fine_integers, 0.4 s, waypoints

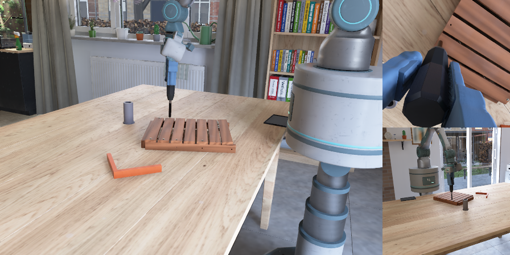R 606 54 184, 4 3 -100, -60 80 0, 29. Base. Camera 65 1122 405, 37 -87 -32, -92 -40 3
60581,5395,18405,-9810,29389,276,2901,0,0,0

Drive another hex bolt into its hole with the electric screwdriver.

60592,5395,17883,-9782,29414,204,1,-2,-13,-1
